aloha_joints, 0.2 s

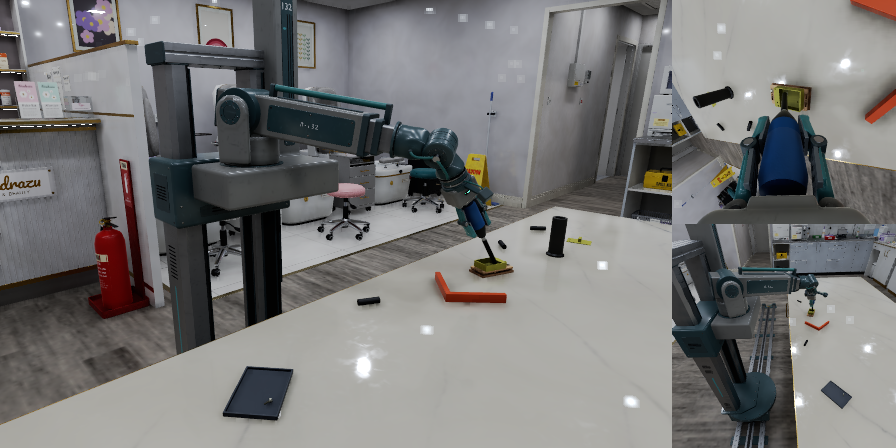R joints -28 81 8 11 26 -58 38, 510 338 135, 19 52 -84, -28 -79 -55, 36. Torso joints 671. Base. Camera 1033 -630 425, -70 66 -27, 69 73 0
[-0.484, 1.415, 0.008, 0.011, 0.450, -1.017, 0.659, 0.38, 0.671, 0.000, 0.000, 0.000]

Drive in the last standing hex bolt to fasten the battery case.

[-0.484, 1.420, 0.007, 0.011, 0.449, -1.021, 0.662, 0.20, 0.671, 0.000, 0.000, 0.000]
